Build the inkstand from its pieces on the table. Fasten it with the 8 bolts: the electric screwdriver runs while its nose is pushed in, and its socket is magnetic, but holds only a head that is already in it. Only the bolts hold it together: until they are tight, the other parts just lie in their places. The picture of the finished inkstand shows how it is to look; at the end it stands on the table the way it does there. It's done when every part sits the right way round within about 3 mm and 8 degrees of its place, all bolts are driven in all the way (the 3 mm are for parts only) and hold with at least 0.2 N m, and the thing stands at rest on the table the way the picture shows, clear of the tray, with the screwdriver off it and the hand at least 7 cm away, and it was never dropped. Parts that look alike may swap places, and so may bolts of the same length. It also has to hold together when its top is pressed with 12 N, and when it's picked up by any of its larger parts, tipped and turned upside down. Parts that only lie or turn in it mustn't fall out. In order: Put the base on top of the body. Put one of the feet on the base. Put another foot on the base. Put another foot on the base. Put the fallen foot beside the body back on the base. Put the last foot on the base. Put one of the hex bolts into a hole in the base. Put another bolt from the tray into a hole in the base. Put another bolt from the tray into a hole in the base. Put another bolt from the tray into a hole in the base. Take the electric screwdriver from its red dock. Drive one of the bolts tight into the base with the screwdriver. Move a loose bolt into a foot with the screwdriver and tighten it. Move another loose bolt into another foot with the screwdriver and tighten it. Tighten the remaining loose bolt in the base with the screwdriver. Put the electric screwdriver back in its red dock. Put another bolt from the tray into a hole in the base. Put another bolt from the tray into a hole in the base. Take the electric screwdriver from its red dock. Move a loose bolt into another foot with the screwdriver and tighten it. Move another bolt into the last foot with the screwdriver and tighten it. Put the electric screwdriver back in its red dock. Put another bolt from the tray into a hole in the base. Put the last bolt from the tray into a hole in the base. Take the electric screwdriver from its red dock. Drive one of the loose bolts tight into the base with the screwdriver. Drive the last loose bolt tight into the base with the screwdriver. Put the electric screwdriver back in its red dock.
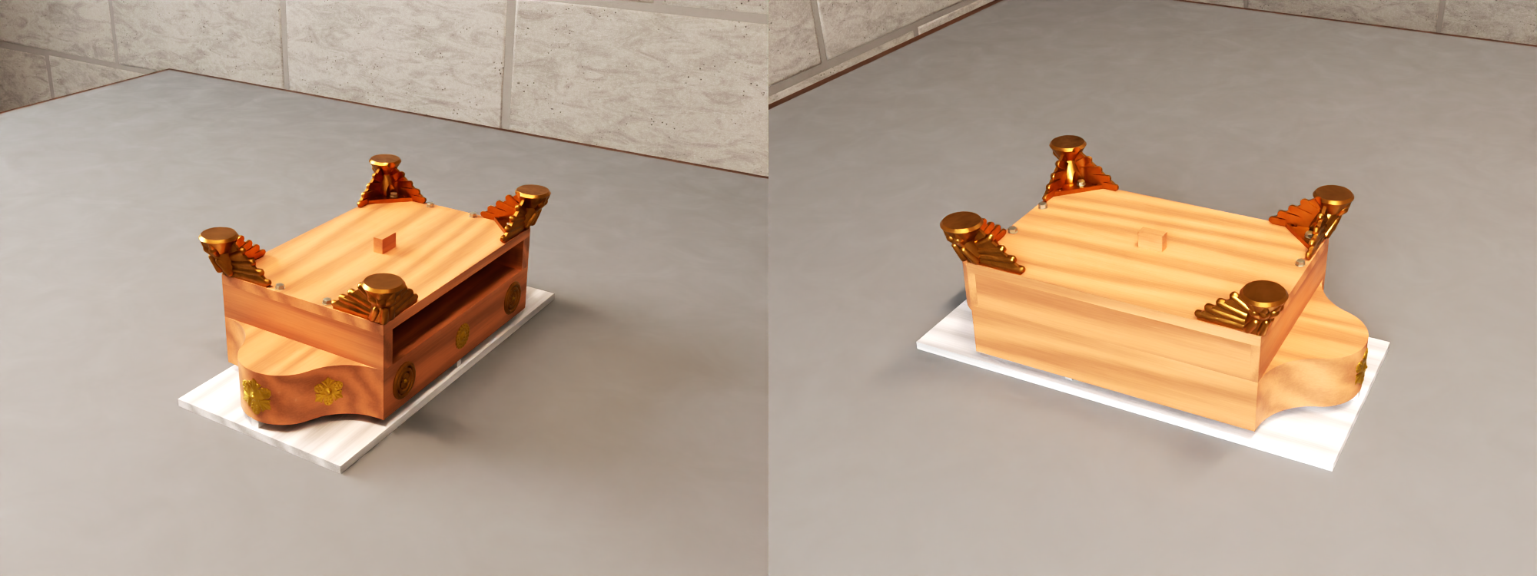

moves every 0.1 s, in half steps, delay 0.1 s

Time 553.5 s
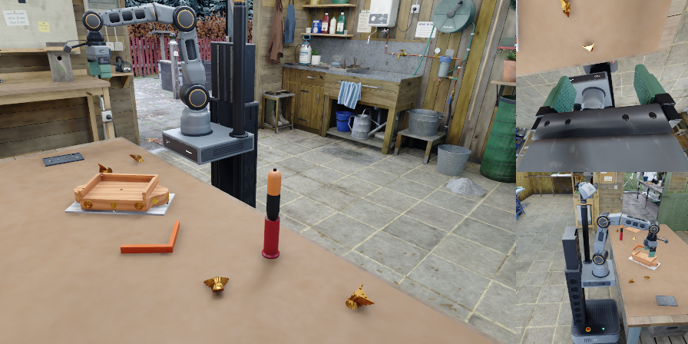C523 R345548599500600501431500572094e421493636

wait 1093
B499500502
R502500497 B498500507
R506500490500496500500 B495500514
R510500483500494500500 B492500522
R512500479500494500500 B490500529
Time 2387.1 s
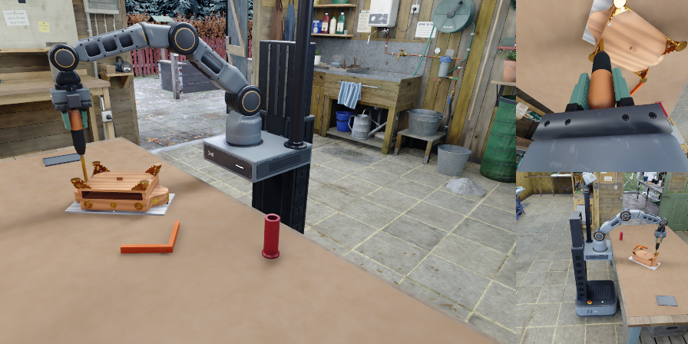C523 R366572500500600501580499560033e436509544

hold
hold
R500510500
hold
hold
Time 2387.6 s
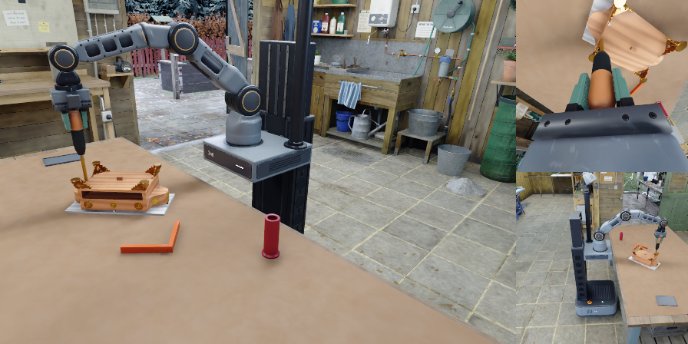C523 R366572500500600501580499560033e436509544

hold
R498510499
hold
hold
R500510500
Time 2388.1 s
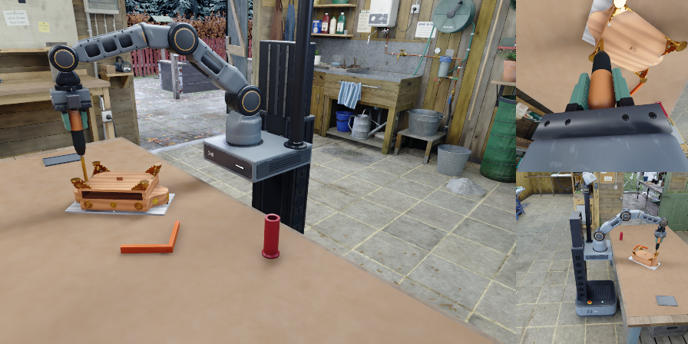C523 R366572500500600501580499560033e436509544

hold
R500510500
hold
hold
R498510499
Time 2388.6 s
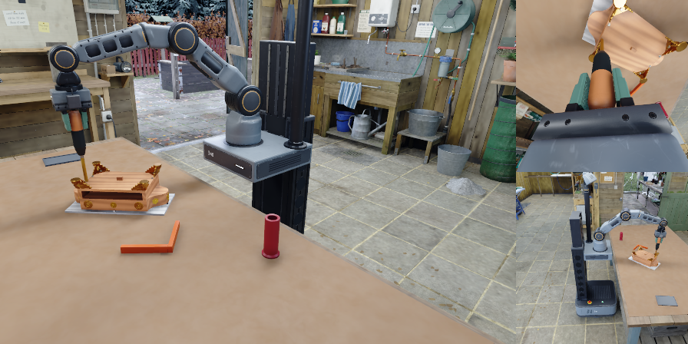C523 R366572500500600501580499560033e436509544

hold
hold
R500510500
hold
R500510500
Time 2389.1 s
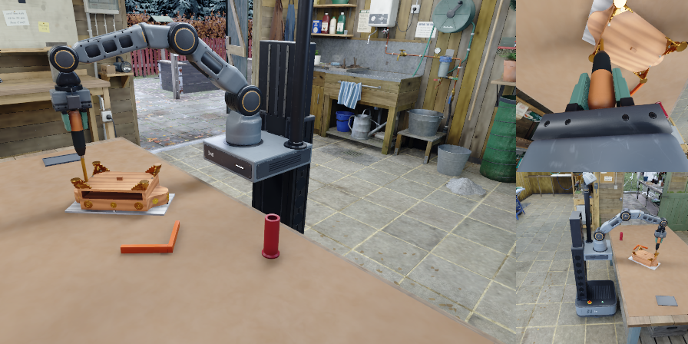C523 R366572500500600501580499560033e436509544

hold
hold
R498510499
R498512499
hold
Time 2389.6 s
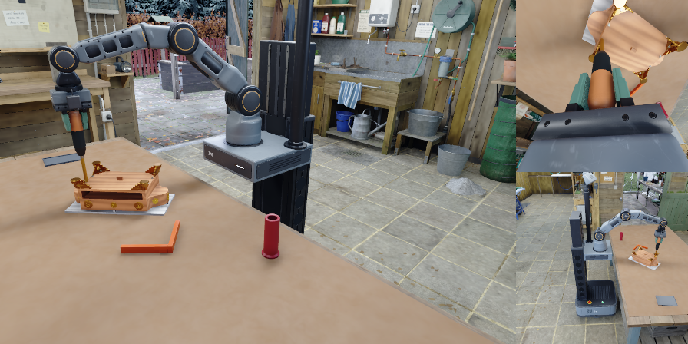C523 R366573500500600501580499560033e436509544

R500510500
hold
hold
hold
hold
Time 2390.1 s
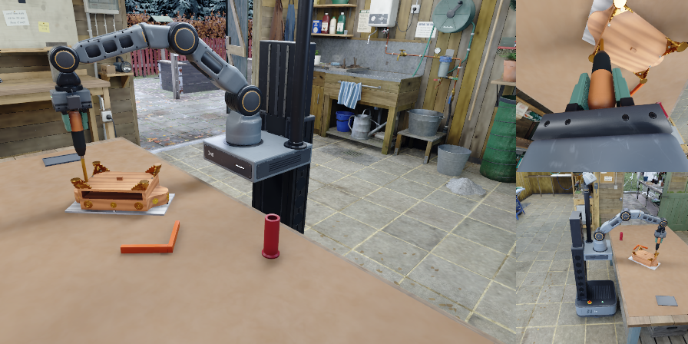C523 R366573500500600501580499560033e436509544

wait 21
R498506499500496500500
R498502499500492500500
R500498500500492500500
R500494500500494500500
R500492500
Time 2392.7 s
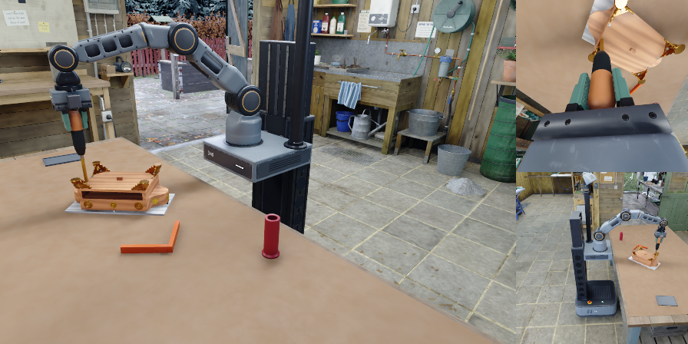C523 R366572500500600501578499563033e436509544

R500490500
hold
hold
hold
hold
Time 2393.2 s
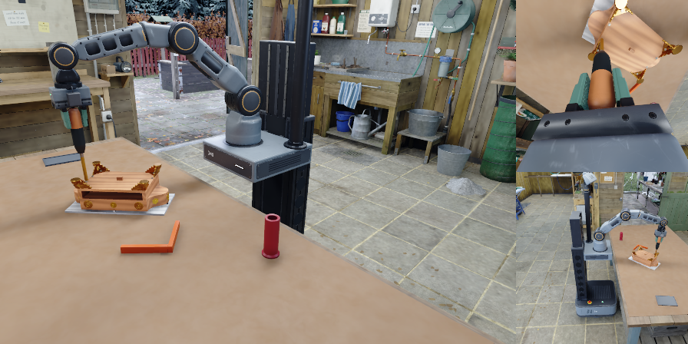C523 R366571500500600501577499564033e436509544

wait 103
R500494500
R501490498
R507486497500498500500
R521480492500494500500
R539472486500490500500
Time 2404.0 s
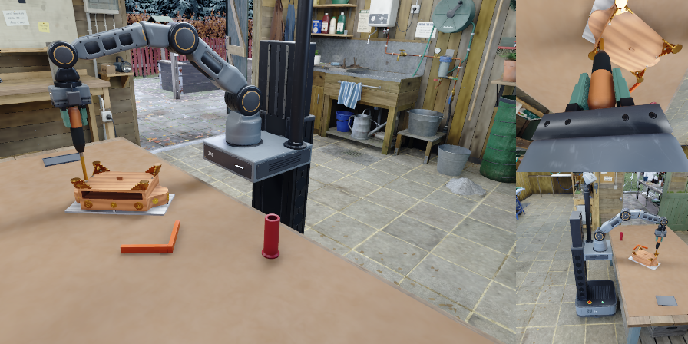C523 R366569499500600501576499565033e438508544

R558466474500486500500
R576466466500482500500
R591468461500478500500
R602470459500476500500
R605474458501474498500
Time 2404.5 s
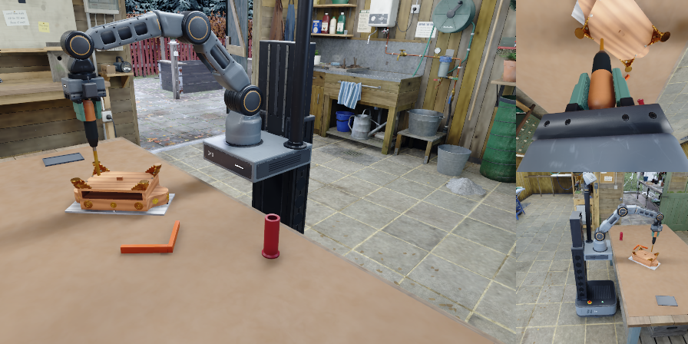C523 R385561492500600501565499576033e451498545

R606476459501474498500
R606476459500474500500
R609476458500474500500
R610478457498472499500
R608482456499472497500
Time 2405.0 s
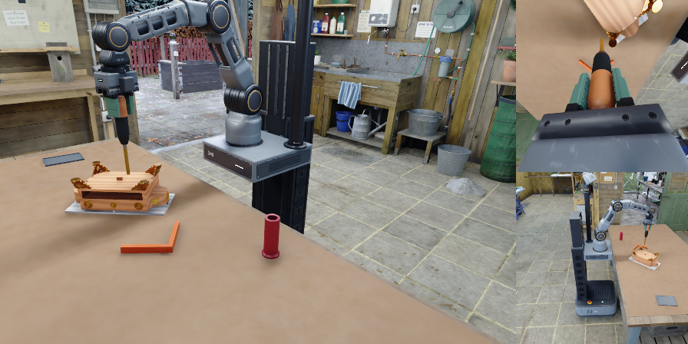C523 R413556481499600501546499589033e465491547

R607484457501474498500
R607488457500474500500
R607490457500474500500
R608492456500472500500
R607496455500472500500
